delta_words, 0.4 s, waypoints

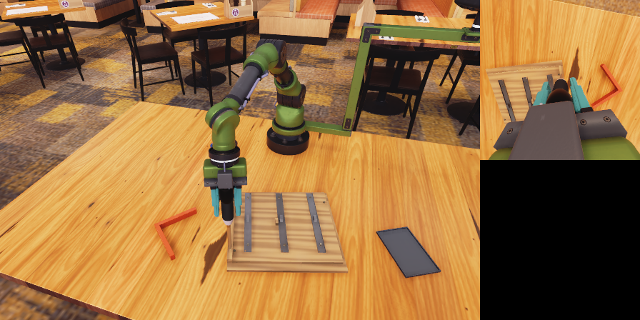R -42 539 519, 1 97 -25, -100 0 -4, 39. Camera 720, -1 60 80, 100 2 0

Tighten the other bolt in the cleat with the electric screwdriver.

R down 5 away 1 close 10
